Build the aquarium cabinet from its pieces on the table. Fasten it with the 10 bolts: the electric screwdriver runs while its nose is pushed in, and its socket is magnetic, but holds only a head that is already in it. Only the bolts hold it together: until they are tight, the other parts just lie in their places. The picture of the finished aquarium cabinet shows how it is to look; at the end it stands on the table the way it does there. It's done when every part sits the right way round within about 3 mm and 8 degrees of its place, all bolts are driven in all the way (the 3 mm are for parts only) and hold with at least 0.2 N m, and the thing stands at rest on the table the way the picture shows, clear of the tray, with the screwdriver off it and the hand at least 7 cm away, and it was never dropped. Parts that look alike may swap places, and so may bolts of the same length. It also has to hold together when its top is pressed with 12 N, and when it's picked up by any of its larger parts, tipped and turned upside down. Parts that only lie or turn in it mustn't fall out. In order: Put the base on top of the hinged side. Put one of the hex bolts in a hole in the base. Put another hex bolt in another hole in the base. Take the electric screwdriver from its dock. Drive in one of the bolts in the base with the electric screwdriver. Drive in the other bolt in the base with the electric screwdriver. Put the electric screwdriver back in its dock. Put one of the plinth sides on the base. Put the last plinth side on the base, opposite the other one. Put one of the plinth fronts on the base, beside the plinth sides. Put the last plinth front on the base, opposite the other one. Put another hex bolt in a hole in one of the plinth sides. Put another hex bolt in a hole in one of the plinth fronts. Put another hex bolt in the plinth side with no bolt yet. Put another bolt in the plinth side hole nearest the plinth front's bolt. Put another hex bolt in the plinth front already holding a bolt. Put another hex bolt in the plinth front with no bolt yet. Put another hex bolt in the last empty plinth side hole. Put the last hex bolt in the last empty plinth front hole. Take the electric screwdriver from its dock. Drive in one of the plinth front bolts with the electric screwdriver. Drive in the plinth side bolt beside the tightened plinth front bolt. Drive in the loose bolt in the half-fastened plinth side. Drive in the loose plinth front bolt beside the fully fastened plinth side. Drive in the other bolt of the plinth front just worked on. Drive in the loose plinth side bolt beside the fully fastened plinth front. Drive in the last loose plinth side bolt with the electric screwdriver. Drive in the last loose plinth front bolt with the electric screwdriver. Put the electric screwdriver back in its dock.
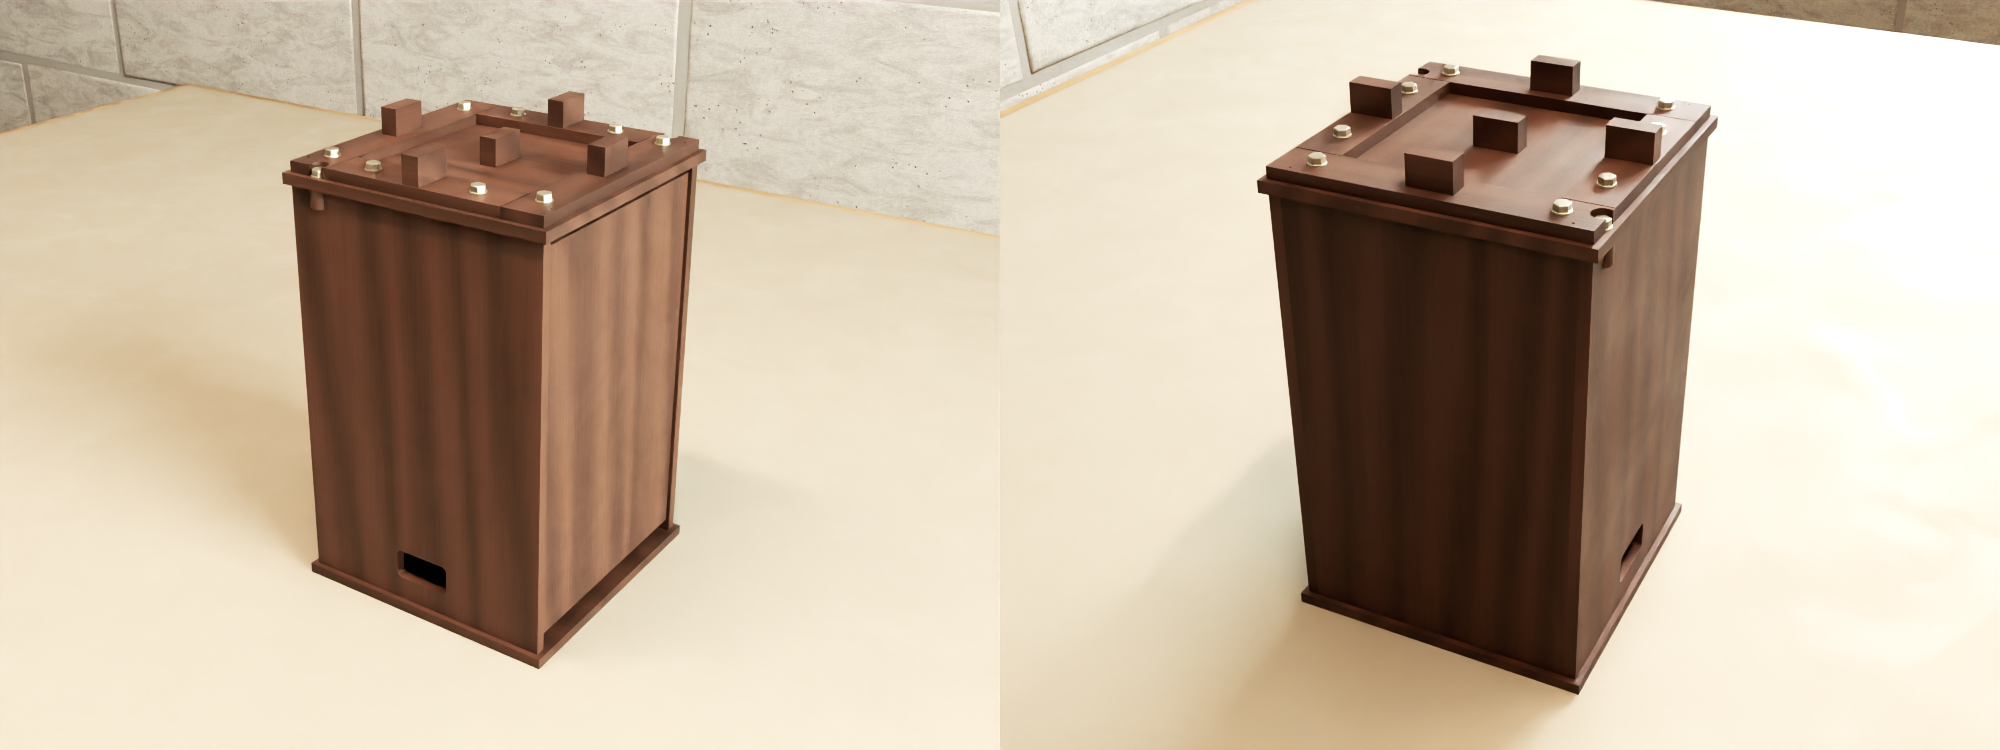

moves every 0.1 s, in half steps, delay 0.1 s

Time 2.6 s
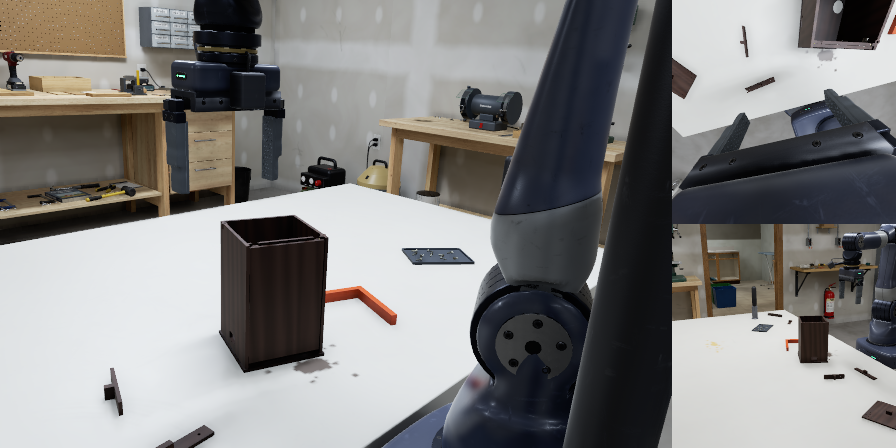C516 R472534404500600500569500573110e552465377

R502500501
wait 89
R500498500
R493490495
R485482489500502500460
R467498476500506500460
R446520463500512500460
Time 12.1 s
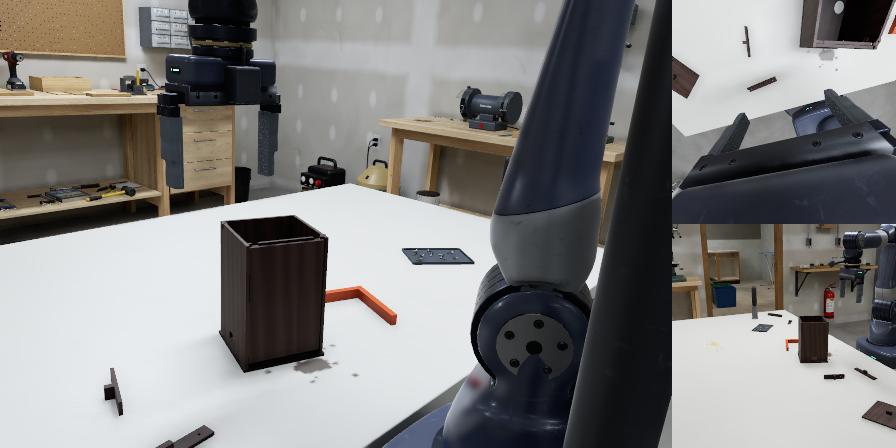C516 R471532402500600500569500572106e551465377

R434538456500518500460
R431548454499522502460
R429554453499524502460
R428556455499526502460
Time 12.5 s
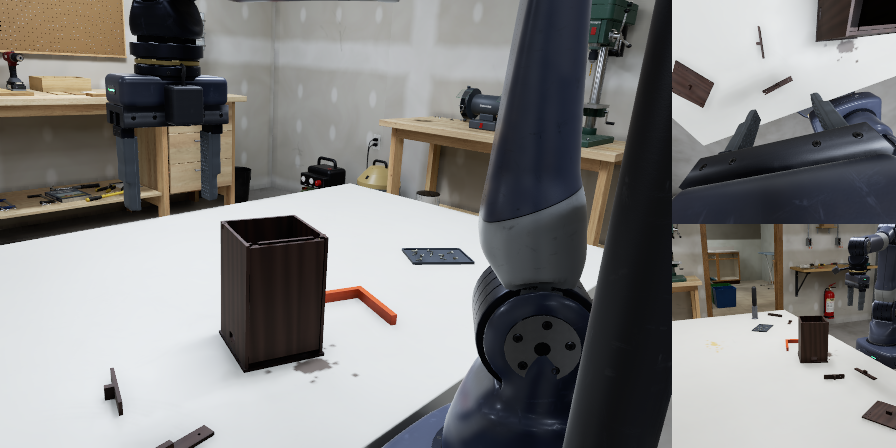C516 R457539393500600501578499563070e539467378

R426558454500528500460
R426558454499528502500
R426558454499530502500
R427556457499530502500
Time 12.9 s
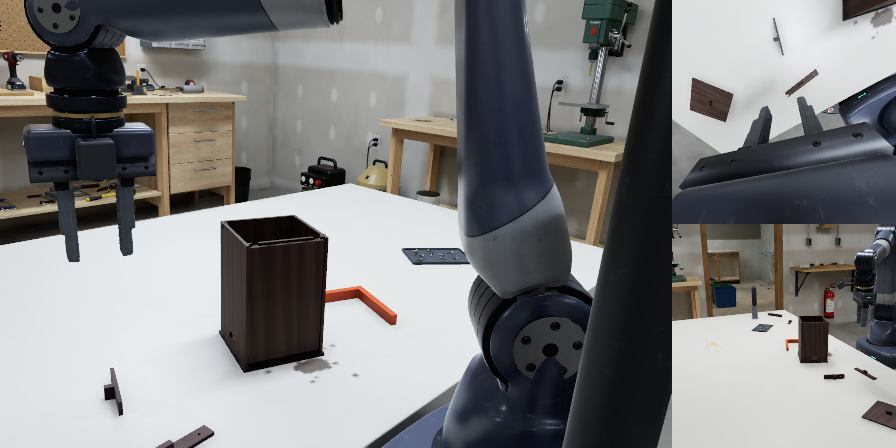C516 R441551383501600501589499546034e522471378

R427556457499530502500
R426558454499532502500
R427556452499532502500
R431554454499530502500
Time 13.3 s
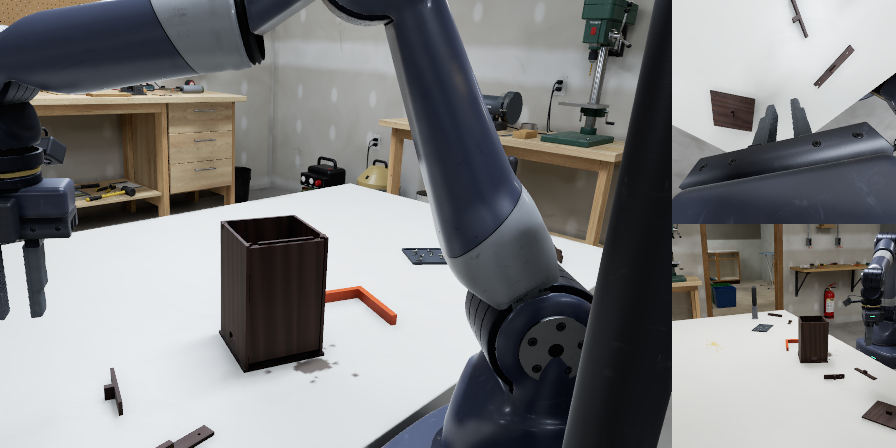C516 R425564373501600501597499524021e505479375

R431554454499530502500
R429552453499528502500
R426554454499528502500
R428554455499526502500
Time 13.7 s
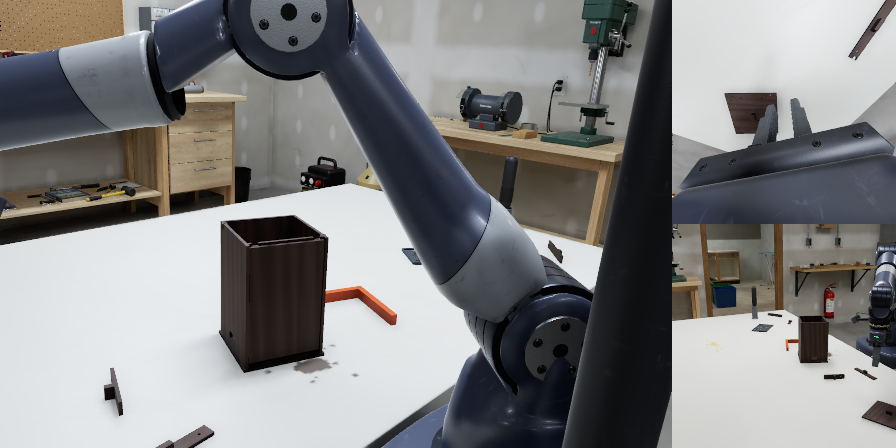C516 R409576363501600500600499502021e489492370

R434556456499524502500
R436554456499522502500
R443552461499518502500
R454544471499514502500
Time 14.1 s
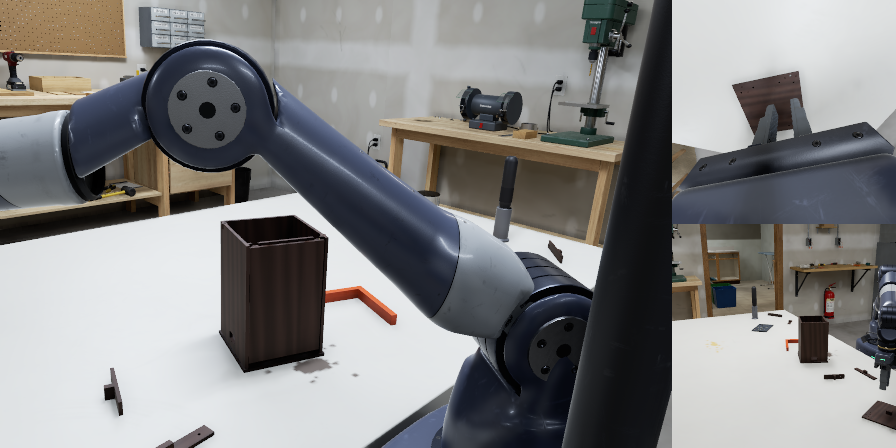C516 R394588353501600500599500484021e475511365

R468536479
R482528487500504500500
R493516495
hold
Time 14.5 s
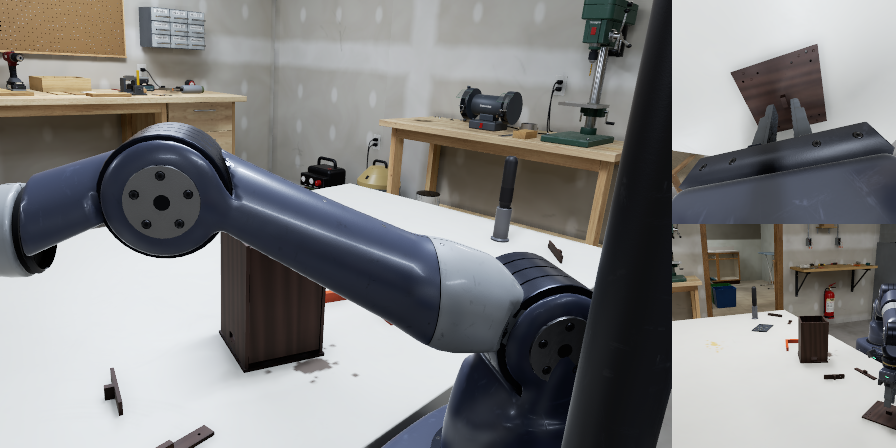C516 R386597348501600500597499477021e469526362

hold
hold
hold
hold
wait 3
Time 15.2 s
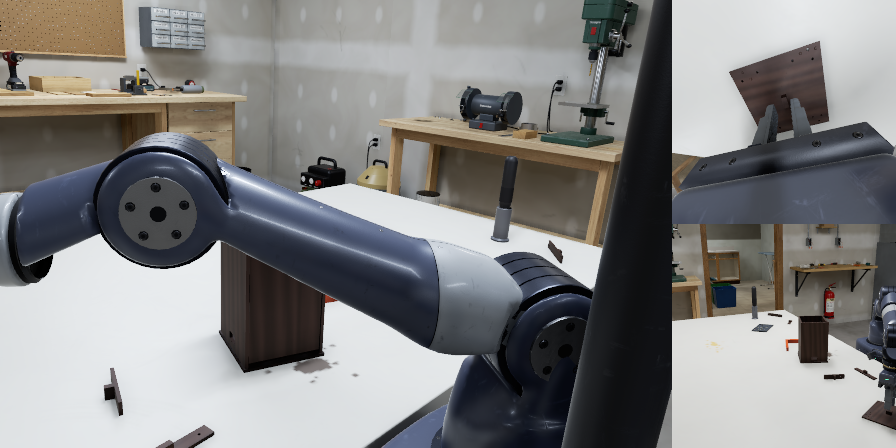C516 R386598348501600500597500476021e468527362

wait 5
R504504500
R504512500499500502500
R504518500
R504520500501500503500
R503520499
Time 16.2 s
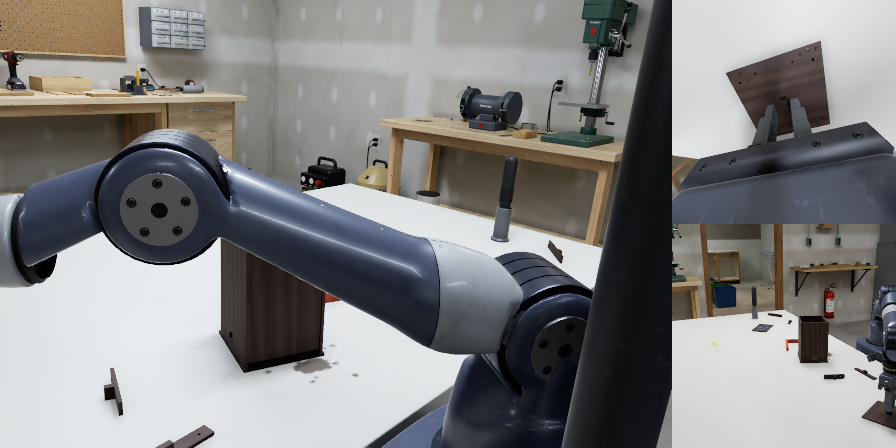C516 R386600348500600500597500476021e468526362

R502514501499500502478
R502510501
R502502501500500500500
hold
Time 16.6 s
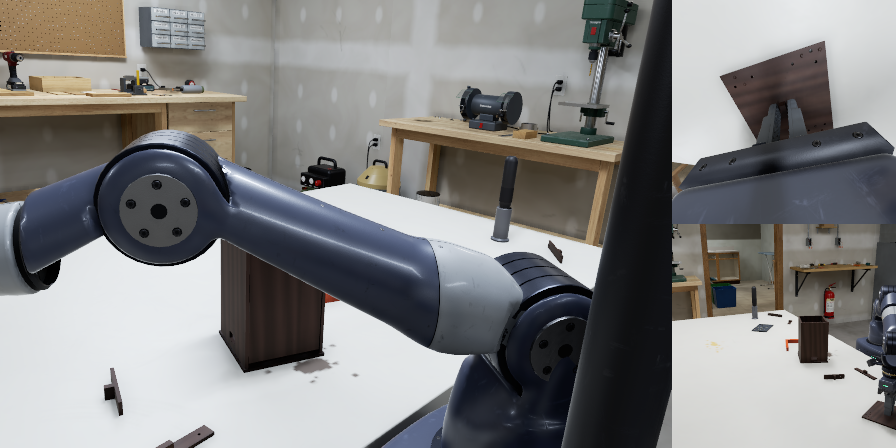C516 R386604348499600500597501476009e468526362

hold
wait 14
R504494502
R509478504
R517460512500494500500
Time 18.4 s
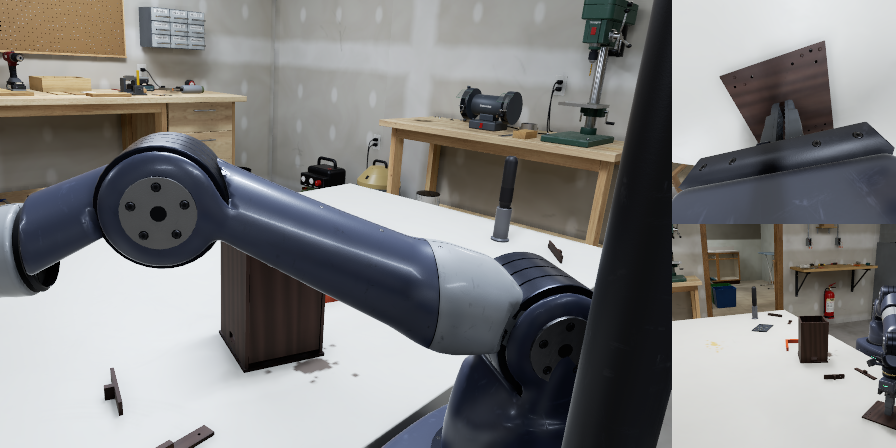C516 R386604348499600500597501477007e468526362

R532446527500484500500
R548442541500474500500
R560436548500466500500
R564436553500462500500
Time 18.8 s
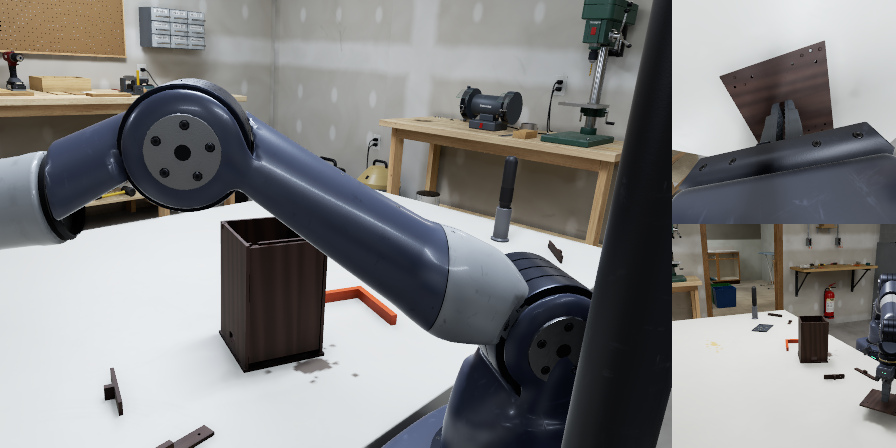C516 R392594353499600500599501487007e474513365

R563436554500458500500
R564442553501456498500
R564446553501456498500
R562448552501454498500
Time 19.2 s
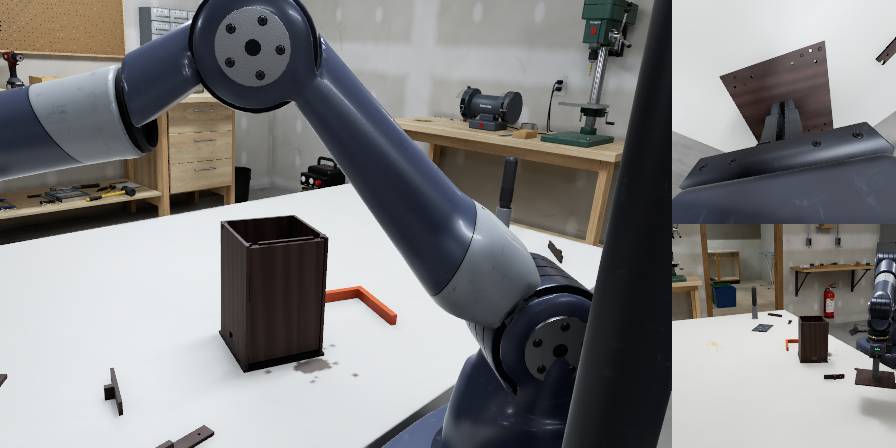C516 R406581364499600500598501518007e487495371

R561450549500454500500
R563450550500452500500
R561452551501452498500
R562452554501450498500
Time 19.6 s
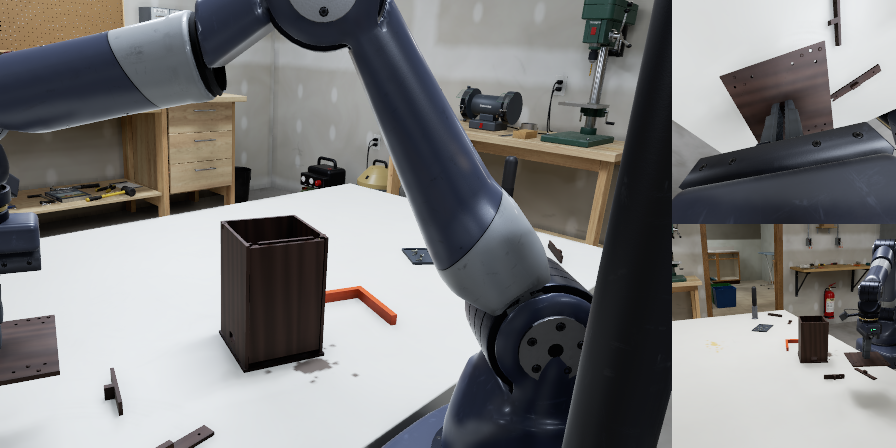C516 R419571375499600499586502551007e500483376

R561454551500450500500
R562454552500450500500
R563454554501450498500
R563458554501450498500
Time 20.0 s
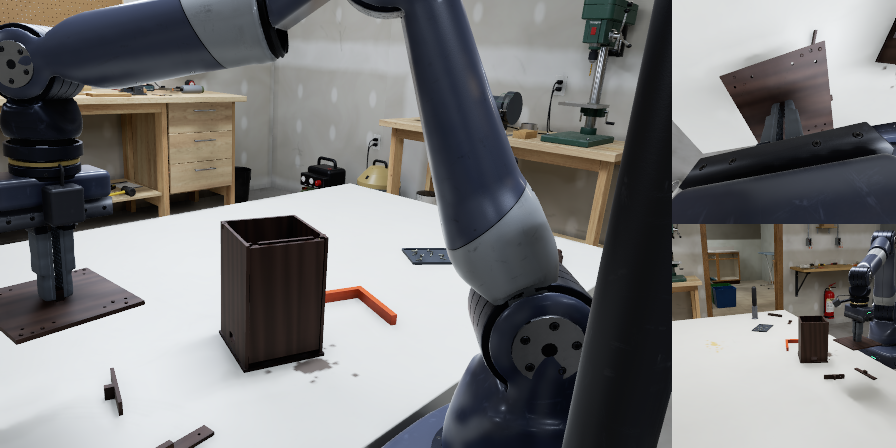C516 R432561387499600499561502579007e513475380

R565462555500450500500
R567466556500450500500
R570472559500452500500
R572478560501452498500
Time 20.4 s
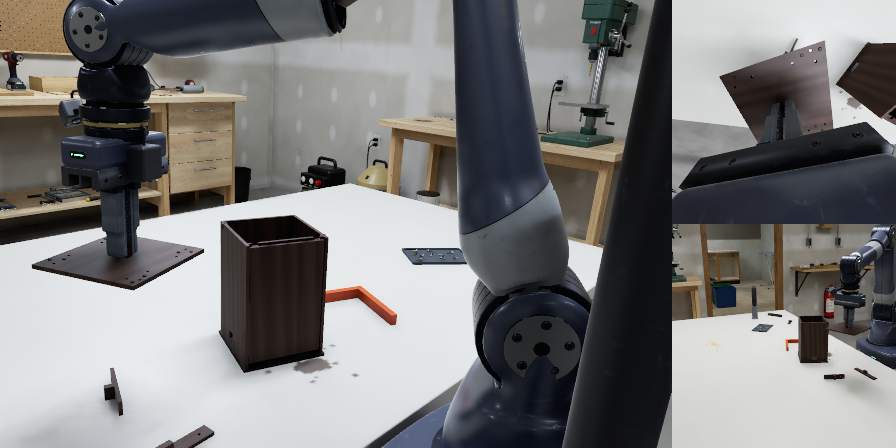C516 R446553398500600498528502596007e525470382

R573484563503452499500
R573490563502454501500
R575494564500456500500
R577496563501458498500
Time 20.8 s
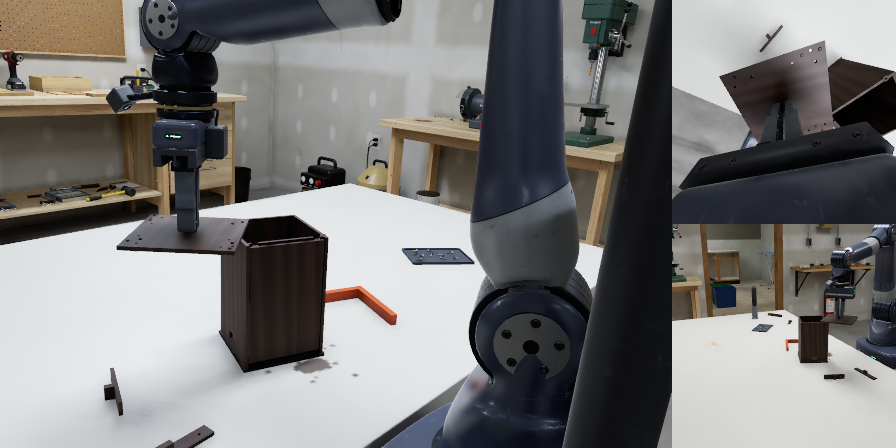C516 R461549412500600499493501600007e537467382

R574500561501460498500
R569504561500464500500
R561508555500470500500
R550512544503478499500
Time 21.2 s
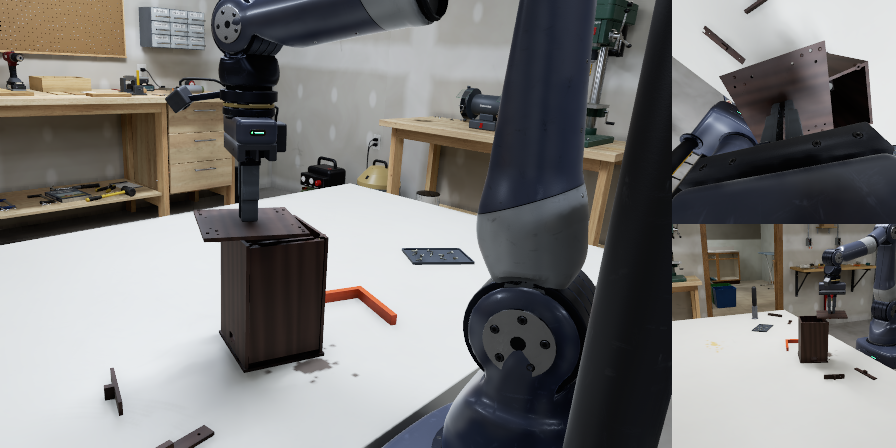C516 R477549425501600498464502593007e544466382

R533518530503486499500
R517518516
R507510505
R504502502500500500500
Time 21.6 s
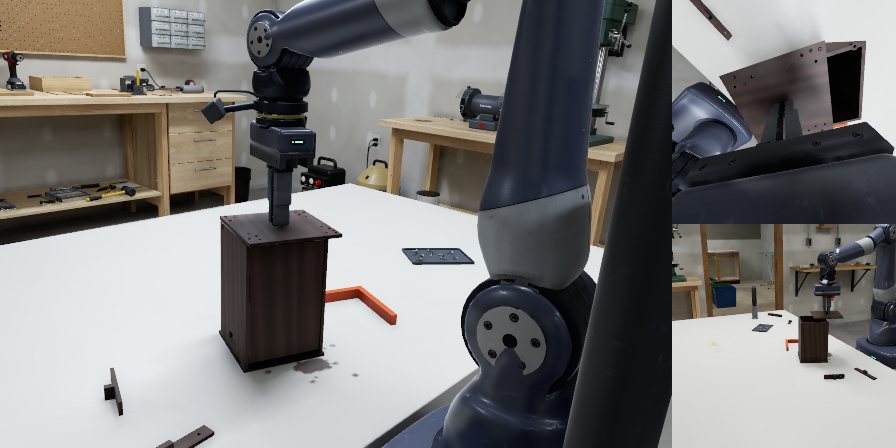C516 R484553432501600499454501589007e546466382

hold
hold
R500500500
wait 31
R499500508
R496502520
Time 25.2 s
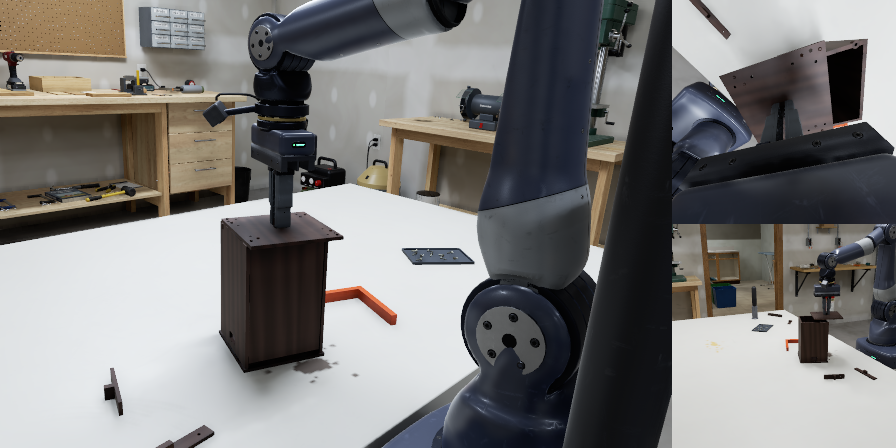C516 R485553432501600499454501589007e546466382

R491504535
R487506544499500502500
R488506547
R489506543
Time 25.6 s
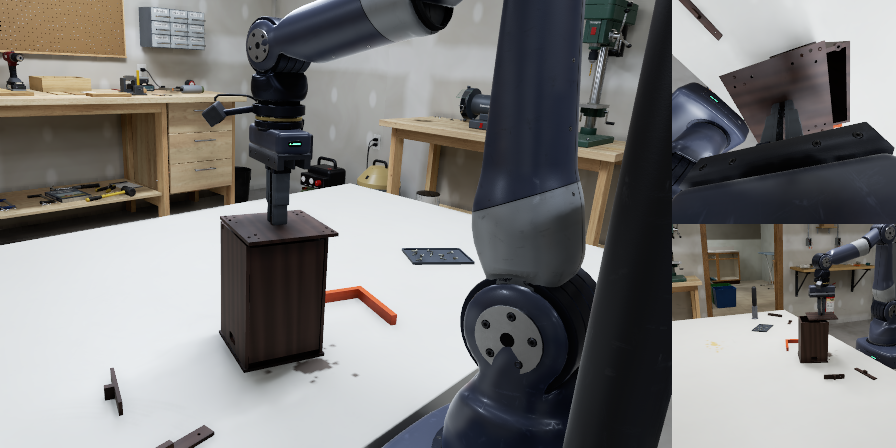C516 R483554438501600499454502589007e542467386

R493506530502500501500
R496506520
R499504508
R501504503
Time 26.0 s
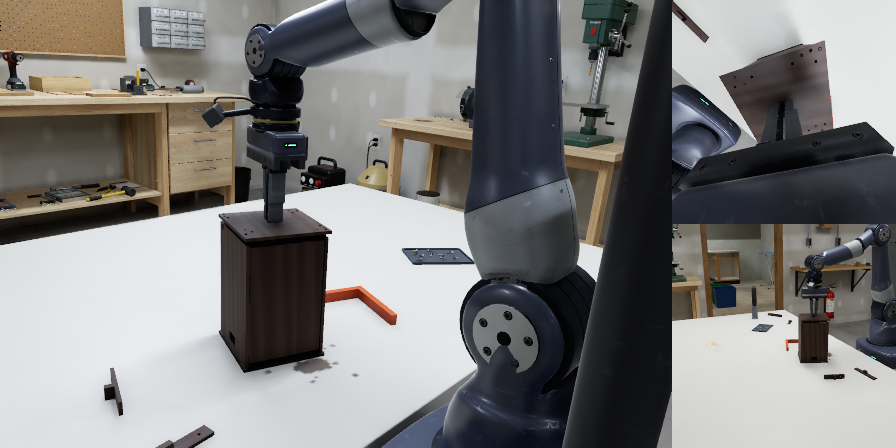C516 R481556445500600499454501589007e538468391

R502504501
R502504501
R501504498
R501502498
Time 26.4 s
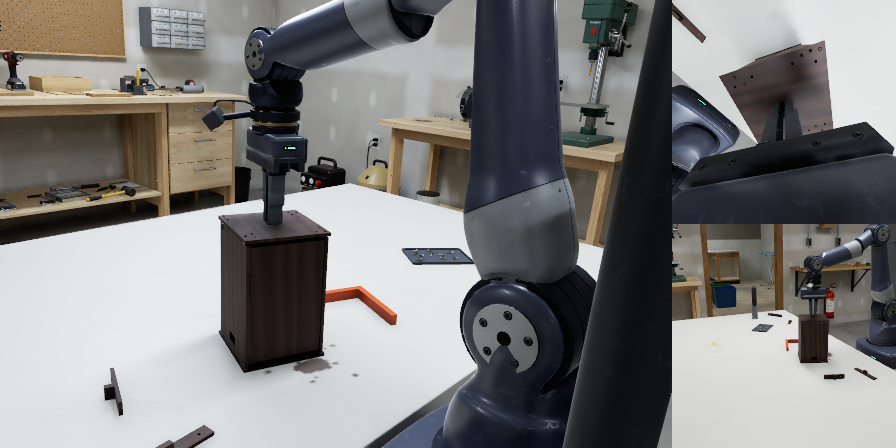C516 R481557446500600499454501589007e537468391

R500502500
R502502501
hold
hold
